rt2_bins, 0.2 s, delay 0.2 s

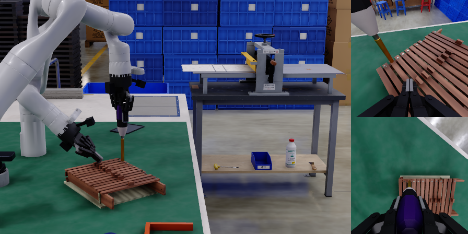R 435 84 222, 2 1 -100, 57 -82 1, 34. L 346 34 86, 72 -1 -70, -9 -99 -8, 0. Camera 585 -1731 669, 2 97 -24, 100 -2 0

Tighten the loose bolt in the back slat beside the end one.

0 128 128 128 128 128 128 184 128 128 128 128 128 128 254
